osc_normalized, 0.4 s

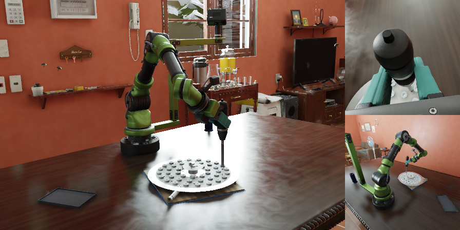R 447 46 949, -6 79 -61, 100 7 0, 37. Camera 1256 -786 1228, -77 60 -21, 62 79 -3

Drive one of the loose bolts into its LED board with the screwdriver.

[0.006, -0.020, -0.028, 0.000, 0.000, 0.000, 0.43]
